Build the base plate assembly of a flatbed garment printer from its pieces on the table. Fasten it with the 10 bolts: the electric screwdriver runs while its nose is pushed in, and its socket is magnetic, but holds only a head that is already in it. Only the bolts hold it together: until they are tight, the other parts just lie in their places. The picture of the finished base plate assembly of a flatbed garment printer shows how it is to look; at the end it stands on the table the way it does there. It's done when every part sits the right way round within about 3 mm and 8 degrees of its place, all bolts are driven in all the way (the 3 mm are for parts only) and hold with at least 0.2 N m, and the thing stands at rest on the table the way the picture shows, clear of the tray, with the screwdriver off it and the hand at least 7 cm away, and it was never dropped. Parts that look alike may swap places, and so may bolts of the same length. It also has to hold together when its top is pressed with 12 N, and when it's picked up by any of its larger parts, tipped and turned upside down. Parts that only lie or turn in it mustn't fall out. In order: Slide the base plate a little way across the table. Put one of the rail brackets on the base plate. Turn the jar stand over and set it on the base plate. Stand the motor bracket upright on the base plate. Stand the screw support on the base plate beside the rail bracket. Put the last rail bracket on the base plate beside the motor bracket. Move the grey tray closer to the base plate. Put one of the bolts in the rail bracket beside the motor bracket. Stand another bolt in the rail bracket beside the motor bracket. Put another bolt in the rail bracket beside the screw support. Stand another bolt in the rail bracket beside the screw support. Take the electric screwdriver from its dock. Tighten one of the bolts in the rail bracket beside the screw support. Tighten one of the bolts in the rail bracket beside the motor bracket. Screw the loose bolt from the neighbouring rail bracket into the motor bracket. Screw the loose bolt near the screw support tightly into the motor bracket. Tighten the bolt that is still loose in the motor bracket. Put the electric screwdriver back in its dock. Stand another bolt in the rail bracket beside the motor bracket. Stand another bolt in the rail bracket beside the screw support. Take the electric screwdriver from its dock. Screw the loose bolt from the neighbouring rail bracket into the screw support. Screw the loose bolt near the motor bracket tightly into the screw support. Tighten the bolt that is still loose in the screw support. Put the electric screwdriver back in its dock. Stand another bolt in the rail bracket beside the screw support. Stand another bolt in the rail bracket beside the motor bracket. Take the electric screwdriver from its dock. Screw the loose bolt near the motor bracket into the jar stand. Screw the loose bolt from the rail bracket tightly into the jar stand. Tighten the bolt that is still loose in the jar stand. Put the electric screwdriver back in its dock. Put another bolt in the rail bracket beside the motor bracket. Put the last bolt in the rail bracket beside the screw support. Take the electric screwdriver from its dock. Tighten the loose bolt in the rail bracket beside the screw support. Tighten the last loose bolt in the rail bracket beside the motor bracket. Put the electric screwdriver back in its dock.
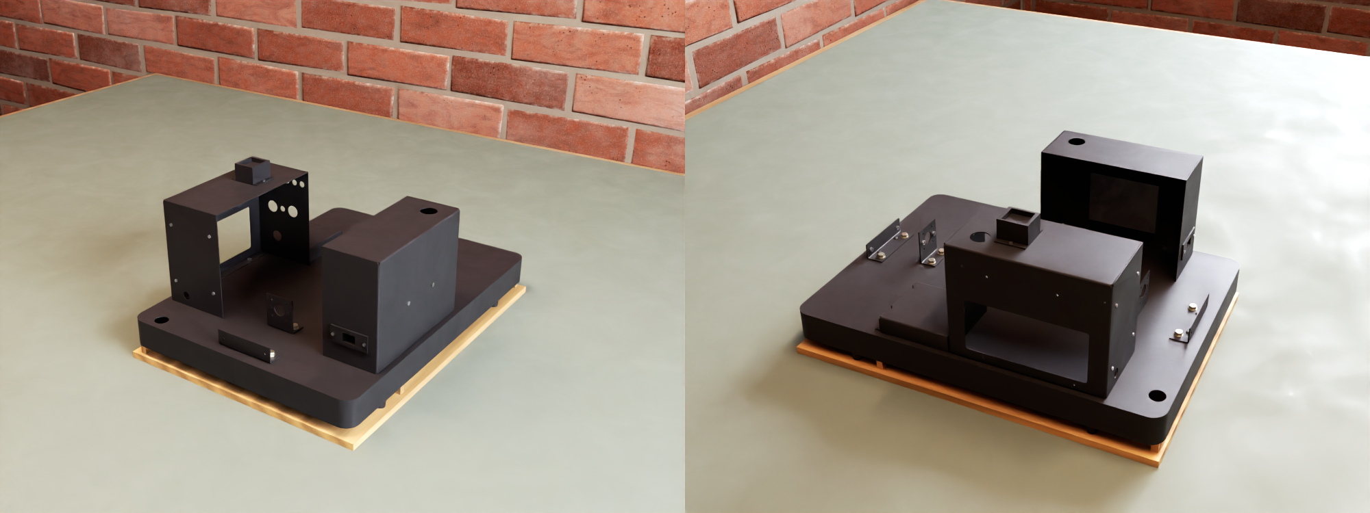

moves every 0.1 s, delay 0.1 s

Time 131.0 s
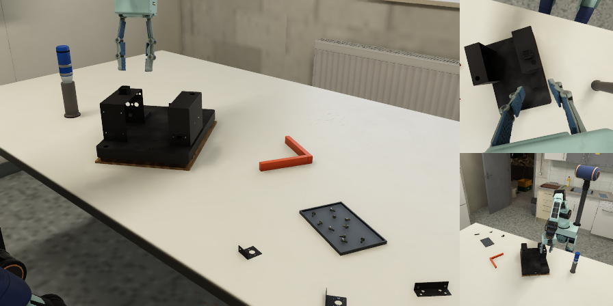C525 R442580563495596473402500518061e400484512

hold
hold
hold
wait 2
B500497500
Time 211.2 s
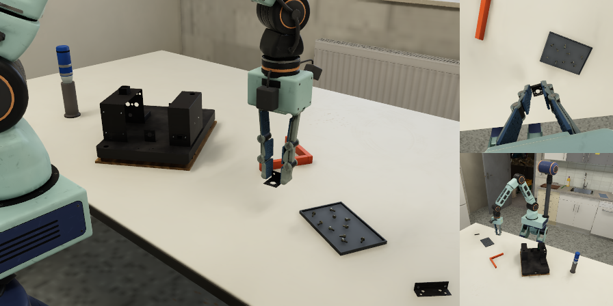C525 R524599450500600500573500431027e464470425

R488491529499536501500
R487492528499536502500
R486493527499536503500
R486492526499536504500
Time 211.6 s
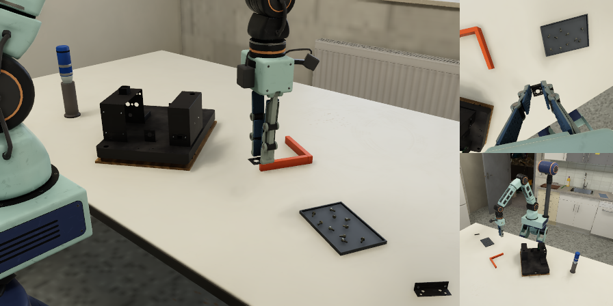C525 R518595463497600499526500403027e460470432

R484492526500535506500
R484492525501534507500
R484493523501532509500
R485494521503529512500
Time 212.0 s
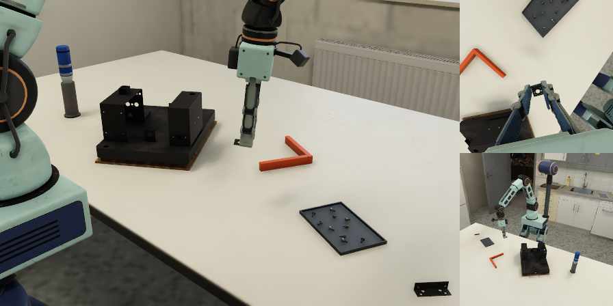C525 R511591474487599503474500403027e458471436

R486495519506525514500
R487495517509522517500
R487496516512520519500
R487498516514519519500
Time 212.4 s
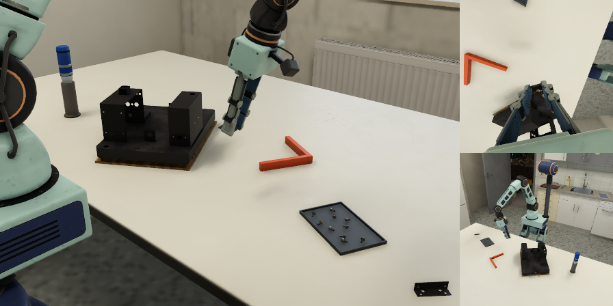C525 R505589482468592522442500418027e464473435

R486499516515518517500
R485498516517517516500
R485497516518515516500
R485497516519512516500
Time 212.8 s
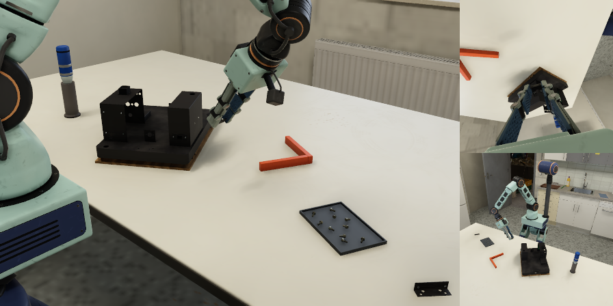C525 R498588490455570556422500437027e471476430

R485498518519509515500e523514494
R484498520521506515500
R483498522522502515500
R483498522522501515500
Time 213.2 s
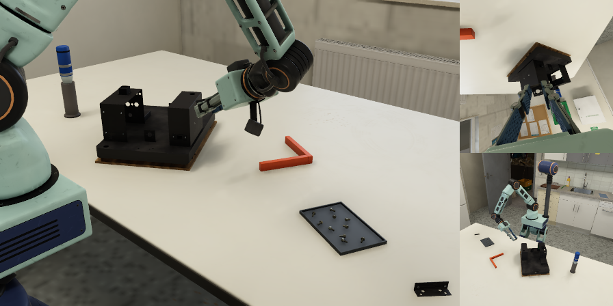C525 R491587498448542574418500443027e483484428

R483498523521500515500
R485499520519500513500
R487500516516500511500
R490500511512501508500
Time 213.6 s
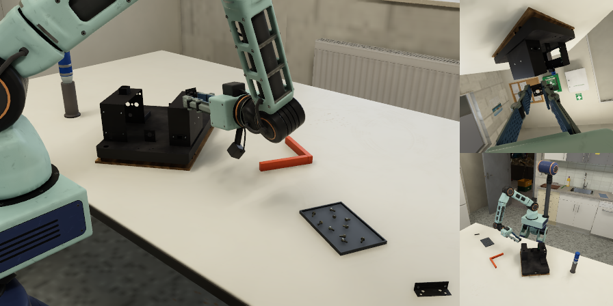C525 R484587507442506582418499442027e496501429

R494500507507501505500
R497500503503500502500
hold
hold
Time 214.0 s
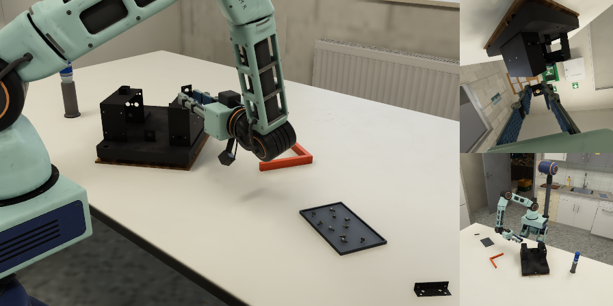C525 R483587508443500582418500443027e499505429

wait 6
R500501500
R500503500
R499504500
R499505500499501499500
